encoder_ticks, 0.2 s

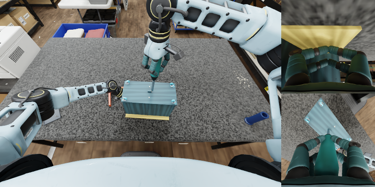R joints 99 26 -84 99 -81 100 120, 439 -56 1112, 1 -2 -100, -70 71 -2, 11, tips 19 -14 129, 19 13 129, -19 8 128, -19 -8 128. L joints 58 30 -97 72 -63 38 12, 463 21 780, -4 -67 -74, 100 -7 0, 0, tips 19 6 108, 19 -5 108, -19 -6 108, -19 6 108. Torso joints 753. Base. Head 0 58. Camera 124 0 1438, 53 0 -85, 0 -100 0
3175,2346,1092,3178,1124,3181,3408,11,19,-14,129,19,13,129,-19,8,128,-19,-8,128,2703,2387,948,2862,1330,2485,2182,0,19,6,108,19,-5,108,-19,-6,108,-19,6,108,753,0,0,2048,2049,2708

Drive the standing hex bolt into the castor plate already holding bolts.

3174,2346,1092,3178,1124,3181,3409,0,16,9,117,24,-24,100,-13,-17,112,-13,17,112,2703,2387,947,2862,1329,2484,2183,0,19,4,106,19,-2,105,-19,-2,105,-19,1,105,753,0,0,2048,2048,2708
